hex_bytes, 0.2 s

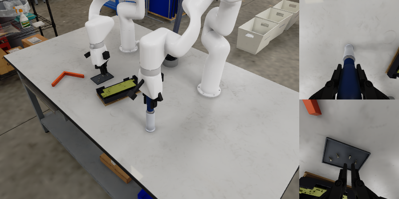R -264 764 1127, 10 99 -6, 46 1 89, 9. L 4 646 728, 0 100 0, -66 0 75, 34. Camera 818, 0 66 75, 100 0 0

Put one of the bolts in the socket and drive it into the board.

8057F78258147E395EE44800800800800800800FFF
